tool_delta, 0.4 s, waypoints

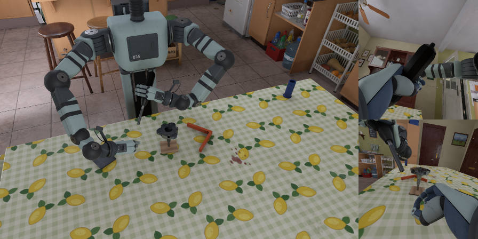R -190 824 740, 19 69 70, 98 -18 -10, 0, tips 15 36 89, 16 44 91, 6 38 52, -8 36 47. L -171 643 900, -89 7 46, 39 66 65, 0, tips 12 -47 98, 18 -44 104, 3 -42 103, -11 -42 103. Base. Camera 882, 1 68 74, 100 -1 0

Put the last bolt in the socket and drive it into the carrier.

R501501500t500502498i501497498m500500500r499500500 L501500500499500500500t510496499i499508497m500501500r500501499 B520549500
